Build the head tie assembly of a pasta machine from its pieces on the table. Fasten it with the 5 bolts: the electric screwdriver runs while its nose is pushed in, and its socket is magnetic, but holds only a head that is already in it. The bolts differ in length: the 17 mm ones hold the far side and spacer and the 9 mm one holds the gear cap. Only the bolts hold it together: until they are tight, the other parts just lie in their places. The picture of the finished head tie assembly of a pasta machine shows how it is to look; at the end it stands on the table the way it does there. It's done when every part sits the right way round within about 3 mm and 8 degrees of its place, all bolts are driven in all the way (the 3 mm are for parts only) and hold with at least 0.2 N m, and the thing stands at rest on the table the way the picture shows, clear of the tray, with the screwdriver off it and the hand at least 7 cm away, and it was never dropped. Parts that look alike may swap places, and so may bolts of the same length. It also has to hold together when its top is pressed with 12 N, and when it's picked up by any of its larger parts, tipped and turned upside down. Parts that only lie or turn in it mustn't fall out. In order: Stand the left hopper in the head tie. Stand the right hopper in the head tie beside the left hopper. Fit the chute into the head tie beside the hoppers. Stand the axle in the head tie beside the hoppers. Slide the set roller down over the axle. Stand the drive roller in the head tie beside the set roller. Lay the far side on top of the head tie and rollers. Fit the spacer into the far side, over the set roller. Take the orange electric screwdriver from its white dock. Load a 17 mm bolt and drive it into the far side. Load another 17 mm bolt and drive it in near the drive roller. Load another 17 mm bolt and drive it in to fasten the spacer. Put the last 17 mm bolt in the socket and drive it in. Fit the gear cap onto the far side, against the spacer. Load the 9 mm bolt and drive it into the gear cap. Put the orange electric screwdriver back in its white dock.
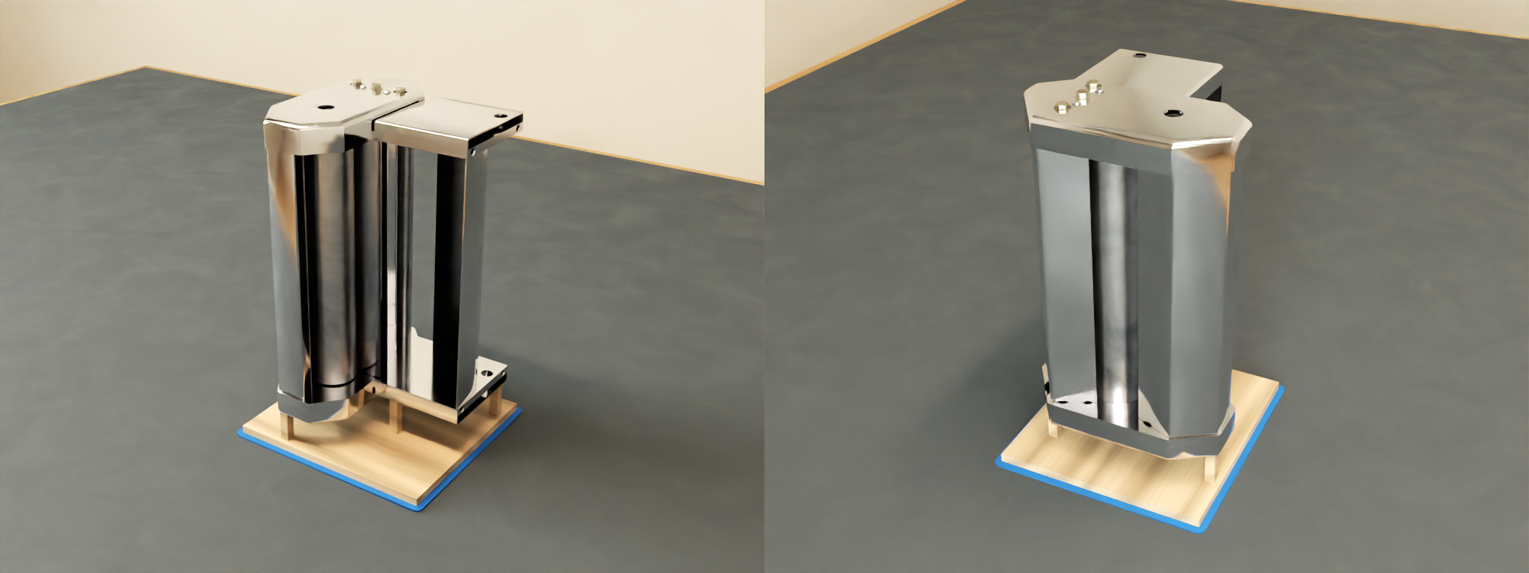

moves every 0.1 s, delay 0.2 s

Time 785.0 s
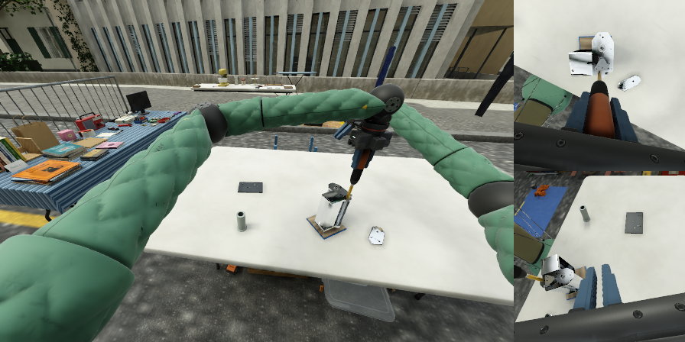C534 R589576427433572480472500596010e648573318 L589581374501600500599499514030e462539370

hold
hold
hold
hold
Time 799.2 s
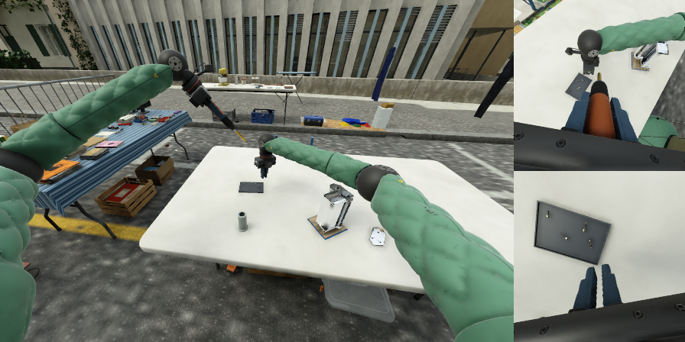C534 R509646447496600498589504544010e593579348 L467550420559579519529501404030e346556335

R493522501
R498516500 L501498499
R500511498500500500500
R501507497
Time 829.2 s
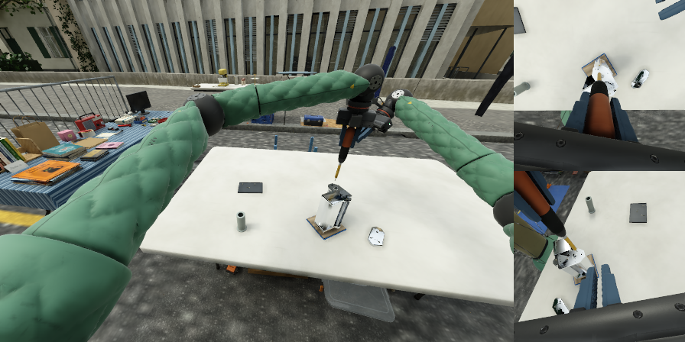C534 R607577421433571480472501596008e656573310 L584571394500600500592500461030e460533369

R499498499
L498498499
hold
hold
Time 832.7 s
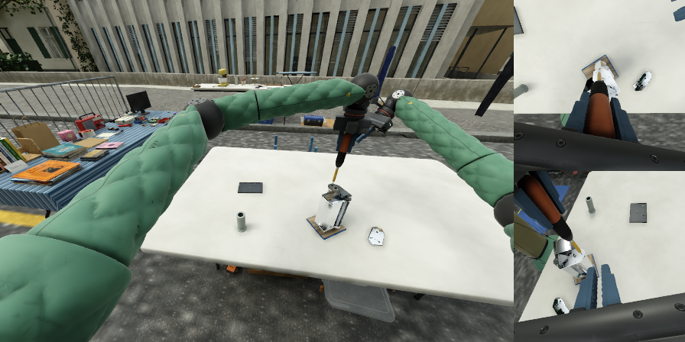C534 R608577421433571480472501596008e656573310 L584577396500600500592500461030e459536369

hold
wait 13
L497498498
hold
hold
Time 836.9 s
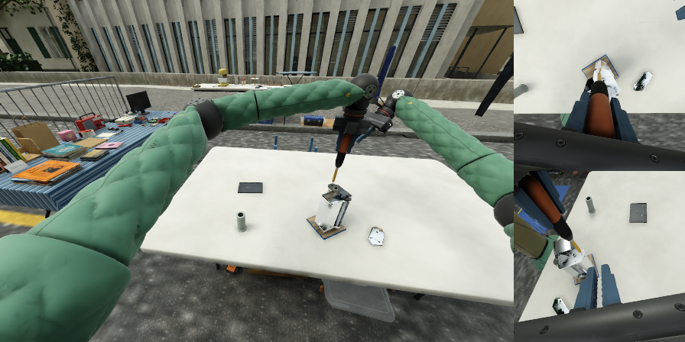C534 R608577421433571480472501596008e656573310 L583577396500600500592500461030e459536370

L499500498
L499500498
L498497499
hold
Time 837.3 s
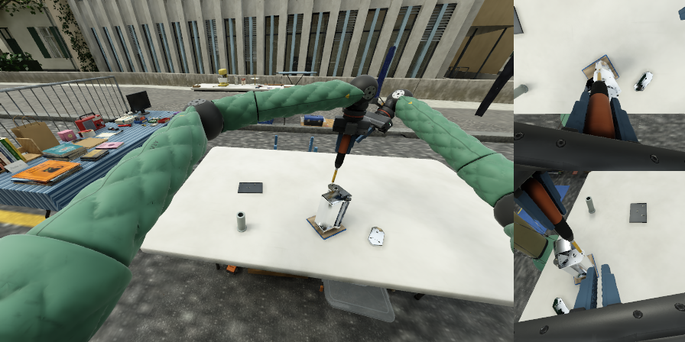C534 R608577421433571480472501596008e656573310 L583578396500600500592500462030e459536370

L499498499
R498498498
hold
hold
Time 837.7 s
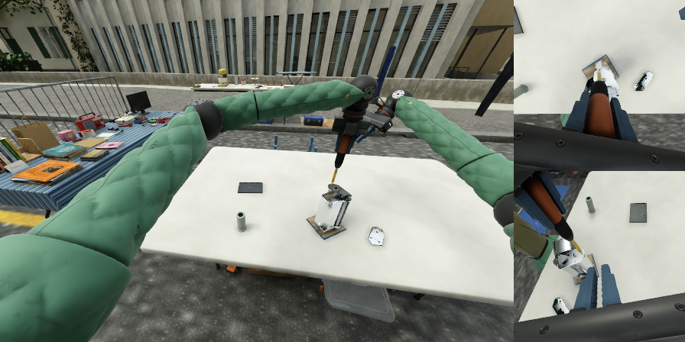C534 R608577421433571480472501596008e656573310 L583578396500600500592500461030e459536370

hold
hold
hold
hold
L499498499500500500500
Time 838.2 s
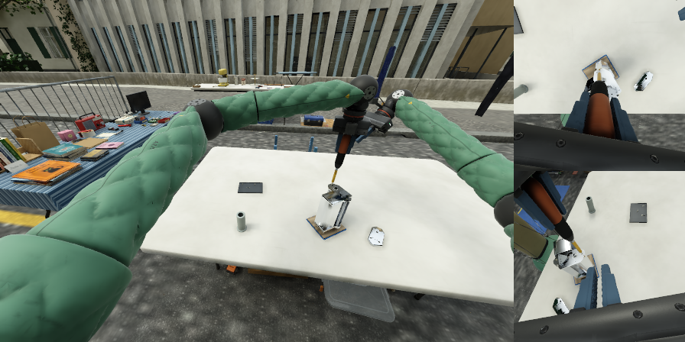C534 R608577421433571480472501596008e656573310 L583578396500600500592500461030e459536370

hold
L499499499
R499498499 L499499500
L498499500
hold
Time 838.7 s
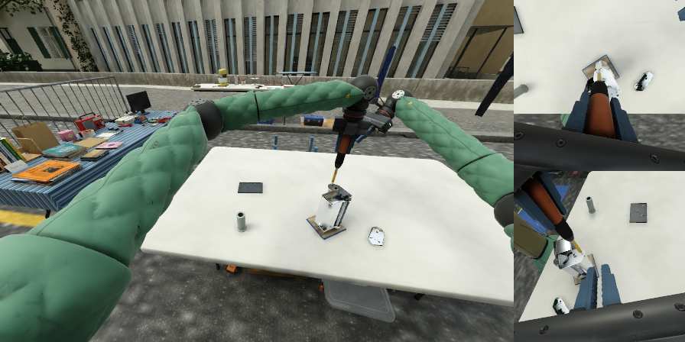C534 R608577421433571480472501596008e656573310 L583578396499600500592500461030e459536370

L497499499
L497499497
hold
L498499496
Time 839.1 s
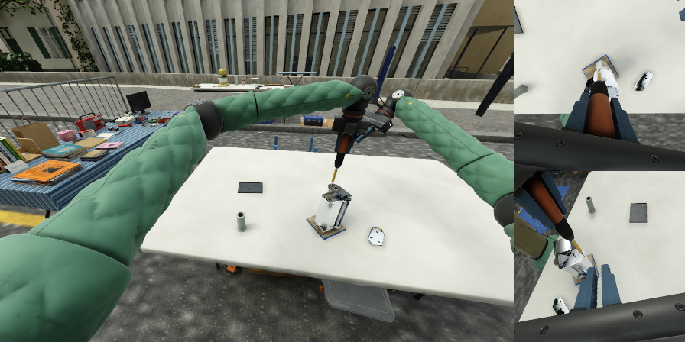C534 R608577421433571480472501596008e656573310 L583578396500600500592500462030e459537370

L500498496
L501498498
L501498499
L501498500
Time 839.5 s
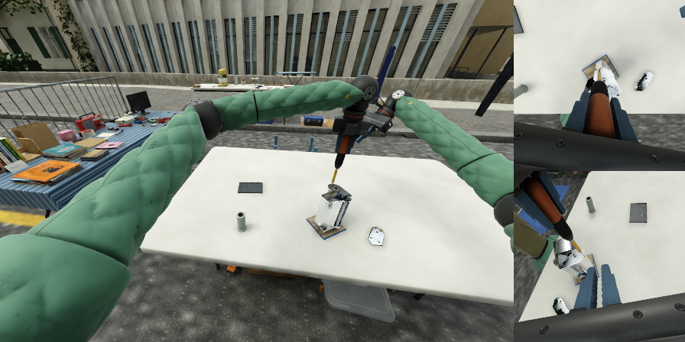C534 R608577421433571480472501596008e656573310 L583578395500600500592500462030e458536370

L500498501
L498498502
hold
L497498500
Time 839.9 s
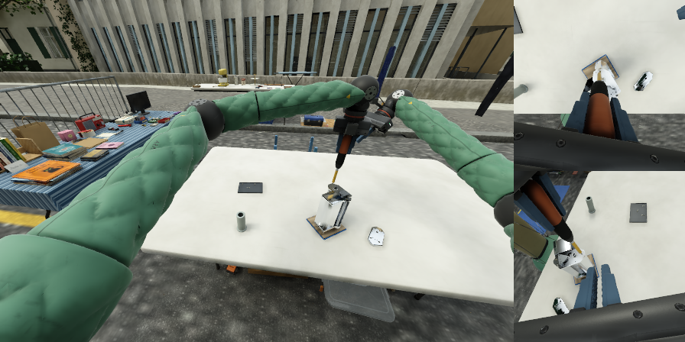C534 R608577421433571480472501596008e656573310 L584578396499600500592500461030e459536369

L497498498
L498498497
hold
hold
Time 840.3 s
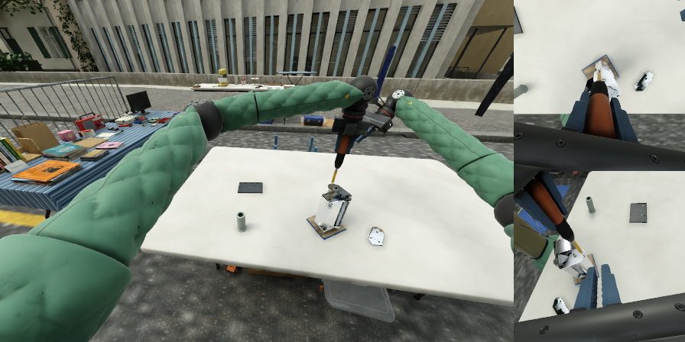C534 R608577421433571480472501596008e656573310 L583578396500600500592500462030e459537370

hold
hold
hold
hold
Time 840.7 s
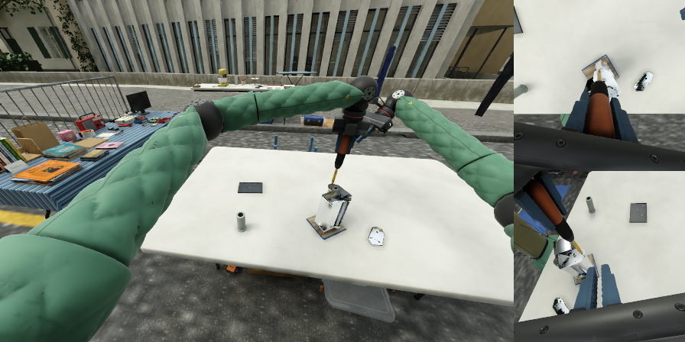C534 R608577421433571480472501596008e656573310 L583578396500600500592500461030e459537370

hold
hold
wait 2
L499499499
L499502499
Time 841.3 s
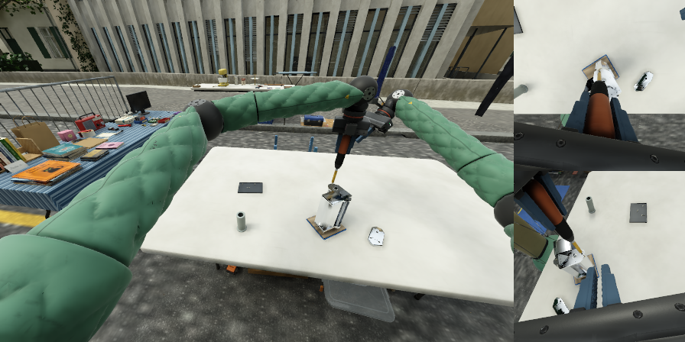C534 R608577421433571480472501596008e656573310 L583578396500600500592500461030e459537370

L498503499
L498503499
L499502499
L499503498
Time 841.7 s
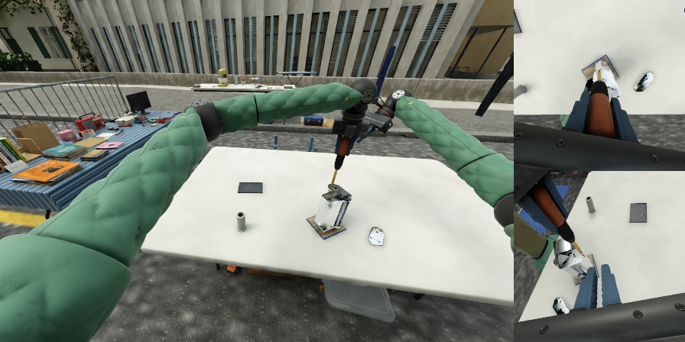C534 R608577421433571480472501596008e656573310 L583580396500600500592500461030e459538370

hold
hold
hold
L498502499
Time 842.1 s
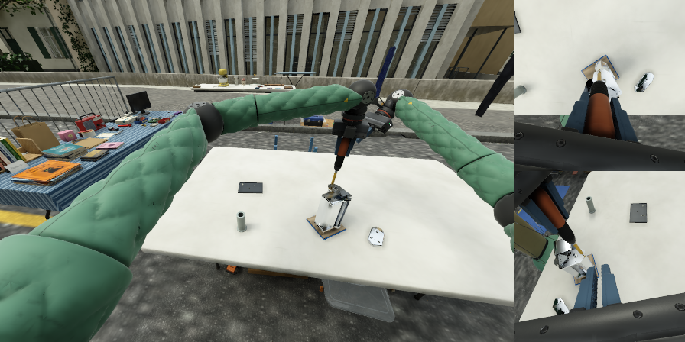C534 R608577421433571480472501596008e656573310 L583581396500600500592500462029e459538370

hold
hold
L499502499
hold
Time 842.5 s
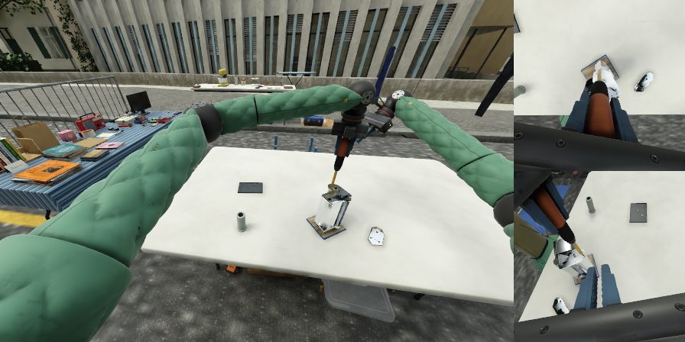C534 R608577421433571480472501596008e656573310 L583581396500600500592500462030e458538370

hold
L498502499
hold
hold
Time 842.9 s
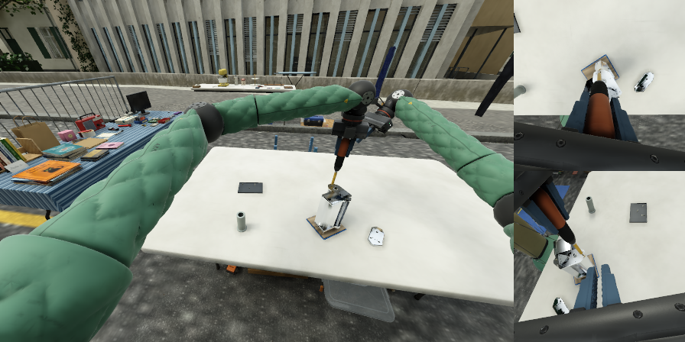C534 R608577421433571480472501596008e656573310 L583581396500600500592500462030e459539370

hold
L499502499
hold
L498502499
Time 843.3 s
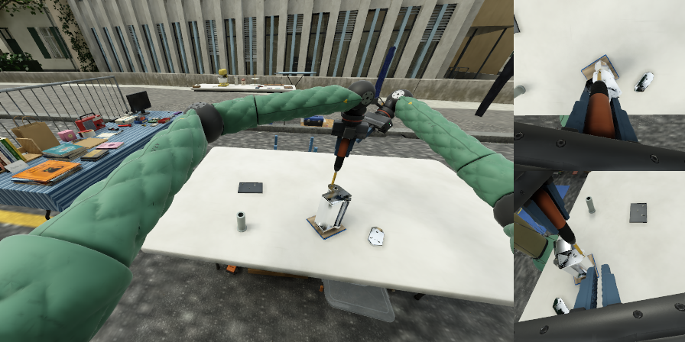C534 R608577421433571480472501596008e656573310 L583582396500600499592500462030e459539370

L498502499
hold
hold
L499502499
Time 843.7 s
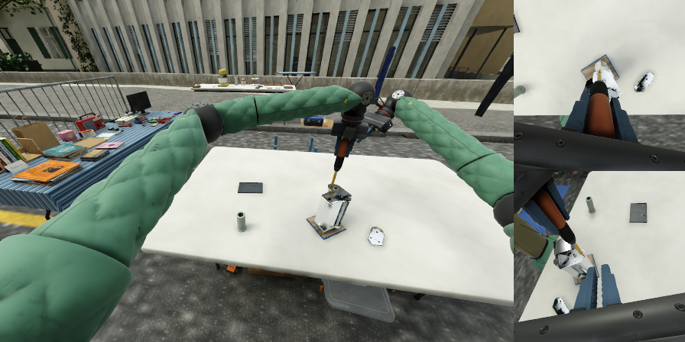C534 R608577421433571480472501596008e656573310 L583582396500600499592500462030e459539370

hold
L498502499
L498502499
hold
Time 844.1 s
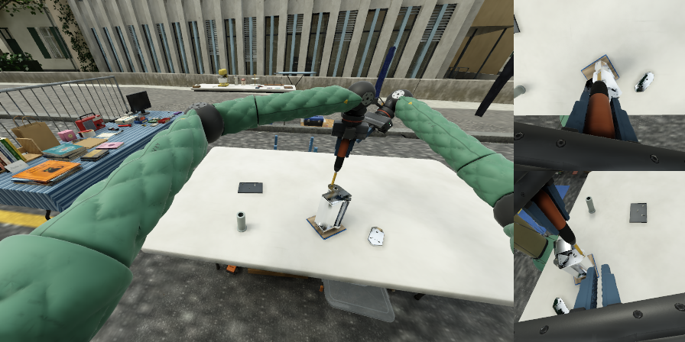C534 R608577421433571480472501596008e656573310 L583582396500600499592500462030e459539370

hold
L499502499
hold
L498502499
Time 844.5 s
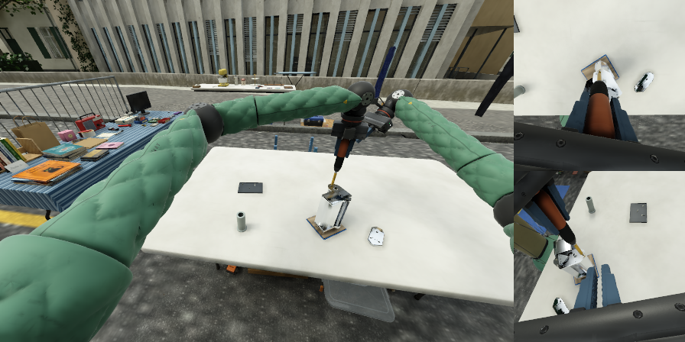C534 R608577421433571480472501596008e656573310 L583582396500600499592500462030e459539370

L498502499
hold
hold
hold
